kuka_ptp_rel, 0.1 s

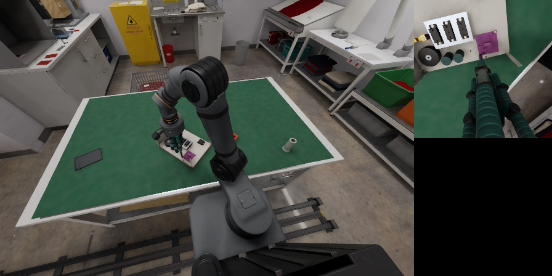R joints -11 -27 15 120 -14 53 40, 445 209 150, -1 -1 -100, -28 -96 1, 30. Torso joints 700. Base. Camera 11 152 766, 58 -13 -80, -22 -98 0

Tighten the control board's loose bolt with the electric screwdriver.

PTP_REL {A1 0.00, A2 0.00, A3 0.04, A4 0.04, A5 0.03, A6 -0.10, A7 0.03}
GRIP(0.4)
